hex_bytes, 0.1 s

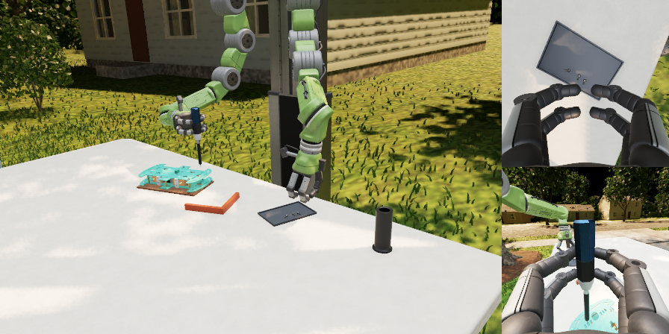R -206 334 1403, 52 -1 -86, -86 0 -52, 21, tips 19 -18 145, 18 18 145, -18 18 145, -18 -18 144. L 126 493 1107, -13 99 9, 56 0 83, 13, tips 19 15 131, 18 -14 131, -18 -14 131, -18 14 131. Base. Camera 550, -2 33 94, 100 5 0

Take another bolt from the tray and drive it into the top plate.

7CD7EA7E5800800800F2F800800800800800800800800800800800800800800800800800800E50800800800800800800800800800800800800800800800
